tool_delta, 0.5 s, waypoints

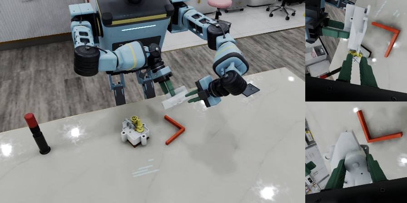R 81 716 857, 42 74 -52, -40 67 63, 43. L 157 657 760, -63 67 39, 44 72 -54, 16. Camera 910, 0 67 75, 100 0 0

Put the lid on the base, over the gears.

R515515491478507538490 L526476462490502500500
